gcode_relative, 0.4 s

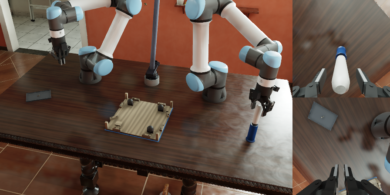R 338 -450 276, 0 0 -100, -87 50 0, 11. L 427 635 198, -1 0 -100, 75 66 -1, 63. Camera 1724 401 1075, -80 -20 -56, -25 97 1

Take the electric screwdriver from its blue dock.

T2 G91 G1 X0.1 Y-0.5 Z-3.0
